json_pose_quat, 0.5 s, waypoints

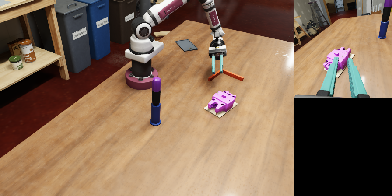R 355 104 880, 37 -86 -36, -92 -28 -27, 22. Camera 630 -968 1528, -42 68 -61, 85 53 0
{"arm": {"position": [0.355, 0.104, 0.880], "rotation": [0.240, 0.614, -0.551, 0.513], "gripper": 0.022}}

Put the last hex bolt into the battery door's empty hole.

{"arm": {"position": [0.282, 0.220, 0.877], "rotation": [0.083, 0.541, -0.741, 0.389]}}
